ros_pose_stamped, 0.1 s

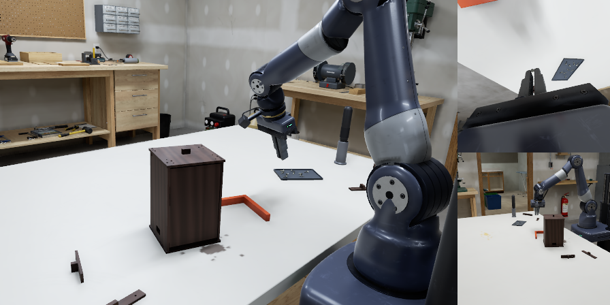R 447 -162 138, -6 -38 -92, 98 -22 2, 6. Base. Camera -126 683 436, 65 -71 -29, -72 -69 6
pose: {position: {x: 0.4471, y: -0.1620, z: 0.1385}, orientation: {x: 0.766, y: 0.613, z: -0.143, w: 0.130}}
gripper: {position: 0.0060}
base: {forward: 0.0000, left: 0.0000, turn_left: 0.000}

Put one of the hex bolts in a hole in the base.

pose: {position: {x: 0.4398, y: -0.1139, z: 0.1557}, orientation: {x: 0.782, y: 0.613, z: -0.083, w: 0.081}}
gripper: {position: 0.0000}
base: {forward: 0.0000, left: -0.0002, turn_left: 0.000}
